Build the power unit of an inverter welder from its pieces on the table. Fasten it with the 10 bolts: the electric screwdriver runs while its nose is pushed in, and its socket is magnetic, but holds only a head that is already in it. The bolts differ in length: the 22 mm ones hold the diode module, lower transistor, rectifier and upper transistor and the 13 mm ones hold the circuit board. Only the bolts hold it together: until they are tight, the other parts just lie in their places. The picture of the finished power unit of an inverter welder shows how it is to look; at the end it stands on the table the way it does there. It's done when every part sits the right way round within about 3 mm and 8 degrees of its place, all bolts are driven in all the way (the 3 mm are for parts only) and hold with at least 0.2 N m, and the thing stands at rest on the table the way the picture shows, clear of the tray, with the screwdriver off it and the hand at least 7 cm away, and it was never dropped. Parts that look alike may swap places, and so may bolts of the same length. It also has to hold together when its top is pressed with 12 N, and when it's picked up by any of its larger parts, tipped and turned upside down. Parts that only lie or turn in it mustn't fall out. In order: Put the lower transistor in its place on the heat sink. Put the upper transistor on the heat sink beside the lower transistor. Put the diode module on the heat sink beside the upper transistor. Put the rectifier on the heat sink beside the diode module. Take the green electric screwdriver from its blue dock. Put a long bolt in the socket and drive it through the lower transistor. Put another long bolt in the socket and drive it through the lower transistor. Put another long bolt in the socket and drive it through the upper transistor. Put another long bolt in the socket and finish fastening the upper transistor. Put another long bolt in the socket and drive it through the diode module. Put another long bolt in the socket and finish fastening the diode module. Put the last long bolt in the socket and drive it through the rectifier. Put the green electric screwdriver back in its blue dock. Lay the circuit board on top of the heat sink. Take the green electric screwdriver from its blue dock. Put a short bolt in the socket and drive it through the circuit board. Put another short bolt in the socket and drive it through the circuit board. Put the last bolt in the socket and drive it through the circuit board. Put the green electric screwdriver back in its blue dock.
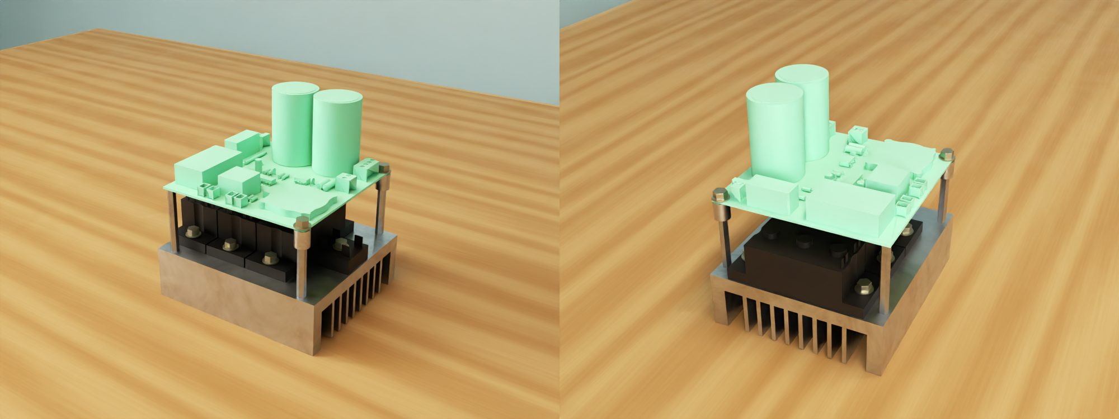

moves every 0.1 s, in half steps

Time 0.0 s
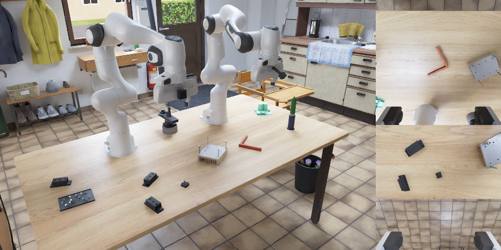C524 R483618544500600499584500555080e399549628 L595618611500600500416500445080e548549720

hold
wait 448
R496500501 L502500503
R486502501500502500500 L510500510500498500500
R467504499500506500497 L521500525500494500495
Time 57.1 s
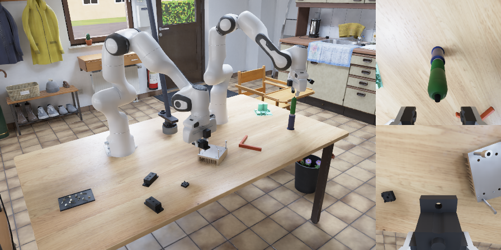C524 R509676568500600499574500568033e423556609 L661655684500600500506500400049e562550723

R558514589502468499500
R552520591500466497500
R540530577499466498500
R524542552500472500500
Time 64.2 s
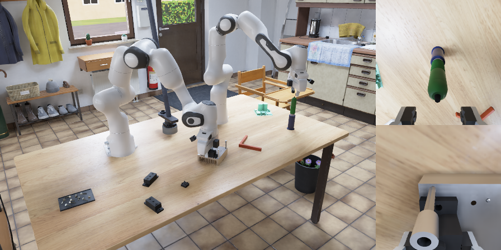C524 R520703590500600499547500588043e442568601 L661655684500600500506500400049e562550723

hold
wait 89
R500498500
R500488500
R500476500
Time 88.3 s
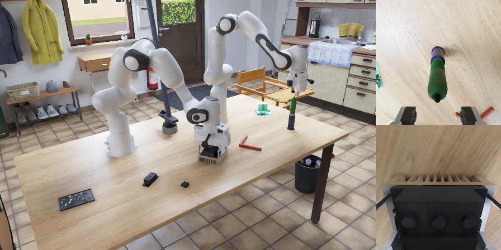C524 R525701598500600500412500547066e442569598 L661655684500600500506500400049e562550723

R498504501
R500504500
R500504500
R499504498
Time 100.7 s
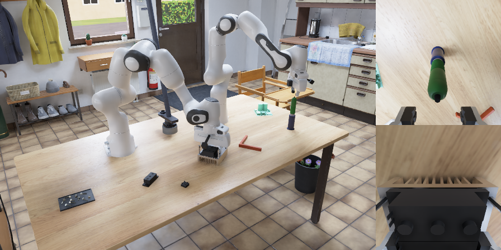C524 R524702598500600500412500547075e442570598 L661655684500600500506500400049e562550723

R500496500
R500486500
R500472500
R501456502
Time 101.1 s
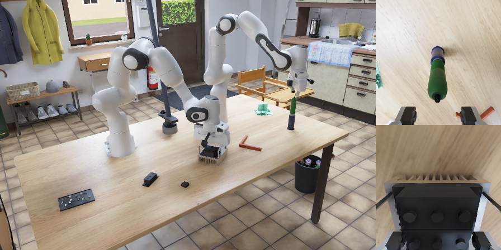C524 R524698598500600500412500547075e440568599 L661655684500600500506500400049e562550723

R496444498500506500500
R483438488500518500500
R462442476500530500504
R437452459500540500500
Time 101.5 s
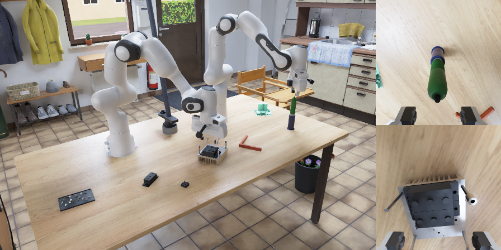C524 R519685595501600499421501561077e431560605 L661655684500600500506500400049e562550723

R419464448500546500500
R414472444500548500500
R412480446501546502500
R414486444501546502500
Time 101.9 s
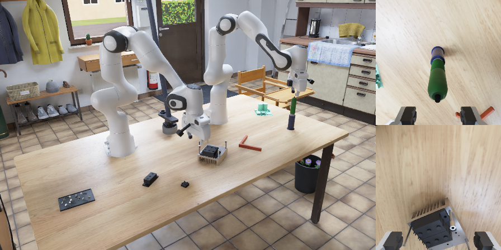C524 R500680583501600500447501585079e419553615 L661655684500600499506500400049e562550723

R414492444500546503500
R412496446498544501500
R410502445500544500500
R407506445500544500500
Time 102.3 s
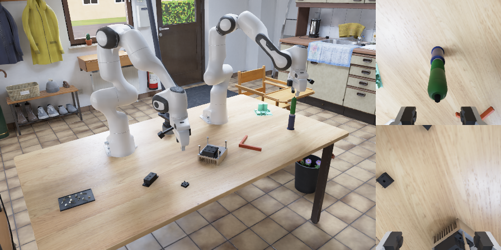C524 R481679570501600500478501598079e411551621 L661655684500600500506500400049e562550723

R407510445500544503500
R410516445500544503500
R410522445500544500500
R412528446500546500500
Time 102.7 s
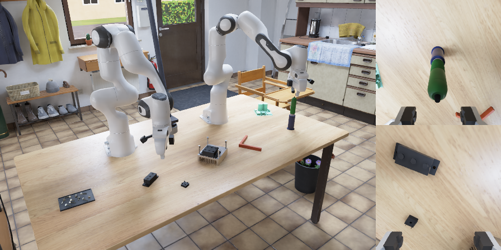C524 R461683558501600500511500599079e408550621 L661655684500600500506500400049e562550723

R417534449498546501500
R425546453498544501500
R440554462500538500500
R465558479501526502500
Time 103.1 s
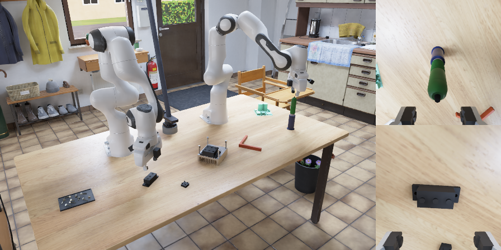C524 R448691550501600500539500592079e408552610 L661655684500600500506500400049e562550723

R487552492498514501500
R497540500
R501524502
R501510502500500500500
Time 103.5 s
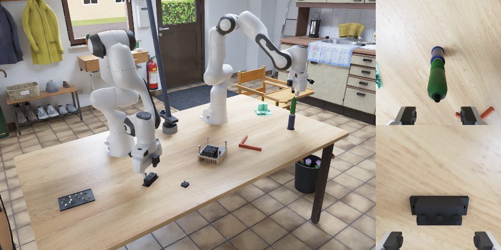C524 R446700549500600499545501589079e410555599 L661655684500600500506500400049e562550723

hold
hold
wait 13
R500510500
R500522500
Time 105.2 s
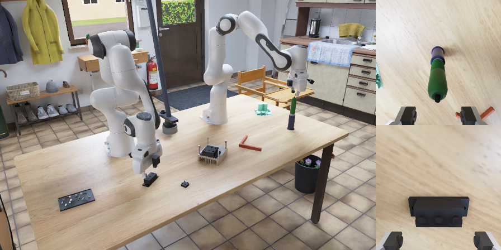C524 R446702549500600499545500589079e410556598 L661655684500600500506500400049e562550723

R498536501
R498544501502498499500
R498542501
R498530501500500500500e512520469
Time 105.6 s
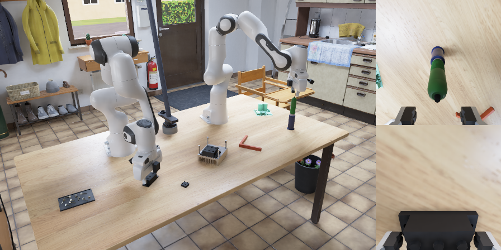C524 R446710549500600500544499590079e414561589 L661655684500600500506500400049e562550723

R498516501
hold
hold
R500500500500500500460
R500500500500500500460
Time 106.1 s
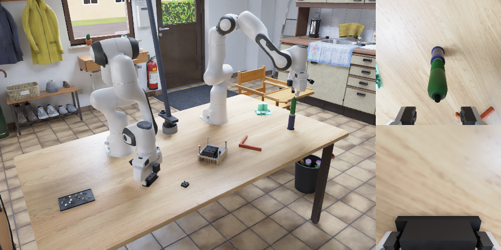C524 R446712549500600500544500590079e415562587 L661655684500600500506500400049e562550723

R500500500500500500460
R500500500500500500460
R500500500500500500490
R500500500500500500490
R500500500500500500490
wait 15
R500490500
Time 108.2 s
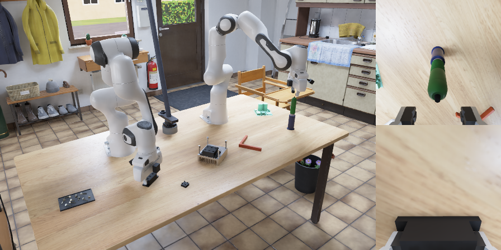C524 R446711550500600500544500590066e415562587 L661655684500600500506500400049e562550723

R503478500
R506458501500496500500
R506444505500490500500
R522432516500480500500
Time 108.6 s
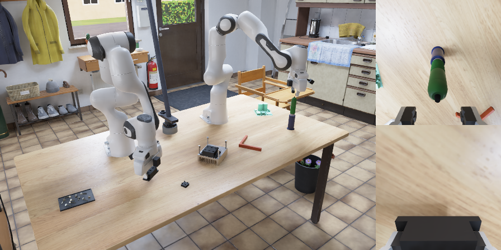C524 R447702550501600500540500592066e410557595 L661655684500600500506500400049e562550723

R544428532501470502500
R562430544500462503500
R573438548500460500500
R582450554500458500500
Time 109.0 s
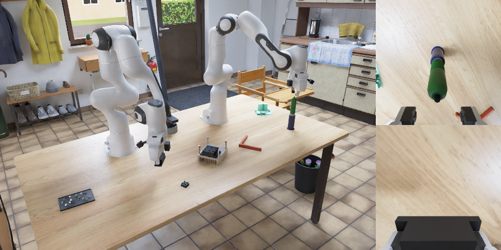C524 R461688560500600499512501599066e410551615 L661655684500600500506500400049e562550723

R588460554500458500500
R589468556500460500500
R590474558502460499500
R590478561502458499500
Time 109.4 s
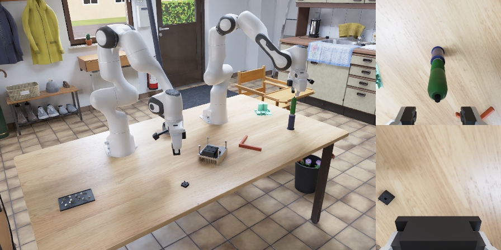C524 R480681572500600499481501598066e411550622 L661655684500600500506500400049e562550723

R590482561500458500500
R590486561500460500500
R590490561502460499500
R588496562502458499500
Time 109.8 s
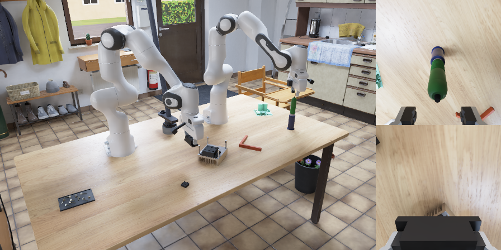C524 R499678586499600499452500588066e415552619 L661655684500600500506500400049e562550723

R587500560502458499500
R588504559500458500500
R588508559500458500500
R584520557502456499500
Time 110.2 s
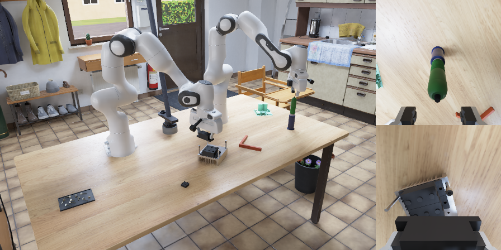C524 R518680599499600499426500567066e425556610 L661655684500600500506500400049e562550723

R578530552502454499500
R556544536502464499500
R531552519500476497500
R512548506500488497500
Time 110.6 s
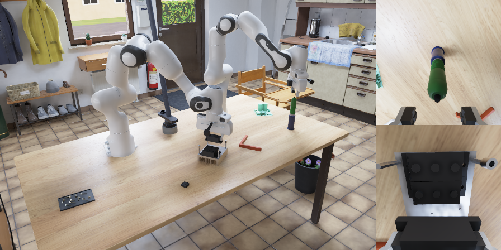C524 R528689606499600500412499547066e436564601 L661655684500600500506500400049e561550723

R504532502 L500500500
R502516499
hold
hold
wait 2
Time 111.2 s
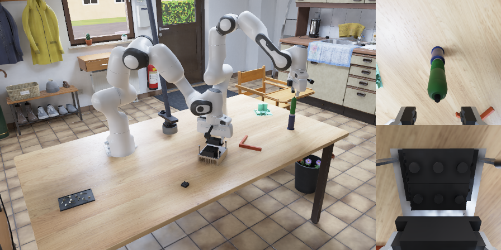C524 R529693606500600500412500547066e439567600 L661655684500600500506500400049e562550723

hold
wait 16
R500502500500498500500
R499510498
R499520498
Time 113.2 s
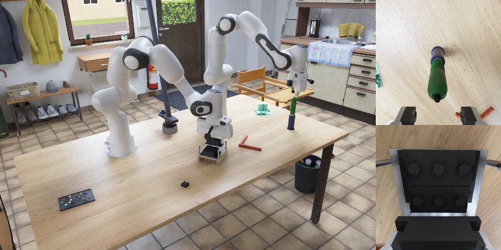C524 R529693606500600500411500546066e440567599 L661655684500600500506500400049e562550723

R498526501
R498526501
R497520500
R498514497
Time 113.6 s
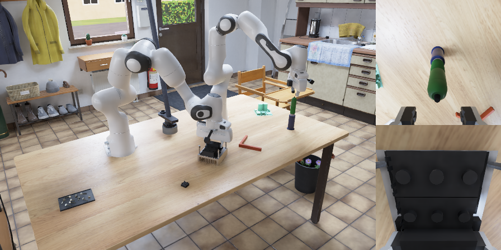C524 R528699606500600500412500547066e442570598 L661655684500600500506500400049e562550723

R500510500
R500510500
R500508500
hold
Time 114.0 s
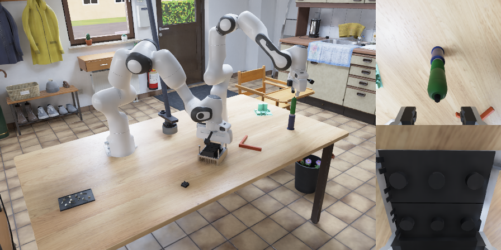C524 R528701606500600500411500546066e443571597 L661655684500600500506500400049e562550723

R500504500
R499504498
R499506498
hold
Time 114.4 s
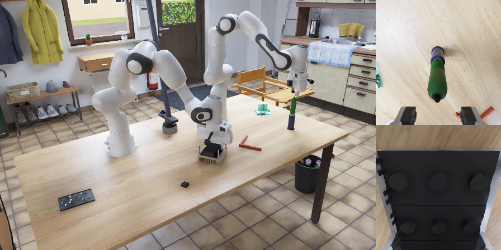C524 R528702606500600500411500547066e444571597 L661655684500600500506500400049e562550723

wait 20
R497504500498500501504
hold
R497504500500498500514
hold
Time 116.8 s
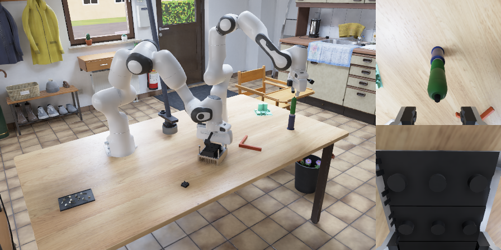C524 R528702606500600500411500546079e444572597 L661655684500600500506500400049e562550723

R502500499500500500496
hold
R500500500
hold
